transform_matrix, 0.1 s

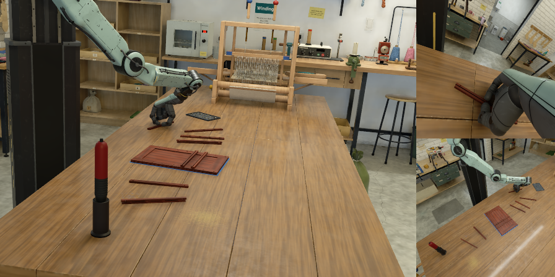R -114 509 -2, 6 -12 -99, -89 -45 0, 0, tips 23 43 128, 25 70 130, 8 53 76, -13 51 68. Base. Camera 1776 -464 566, -81 52 -28, 53 85 7
matrix: 0.449 -0.891 0.060 -0.114 -0.883 -0.453 -0.121 0.509 0.135 0.002 -0.991 -0.002; gripper: 0.000; thumb: 0.023 0.043 0.128; index: 0.025 0.070 0.130; middle: 0.008 0.053 0.076; ring: -0.013 0.051 0.068
base: 0.000 0.000 0.000

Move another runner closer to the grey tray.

matrix: 0.450 -0.891 0.060 -0.114 -0.883 -0.454 -0.121 0.509 0.136 0.001 -0.991 -0.001; gripper: 0.001; thumb: 0.023 0.049 0.126; index: 0.026 0.064 0.128; middle: 0.008 0.054 0.076
base: 0.000 0.000 0.001
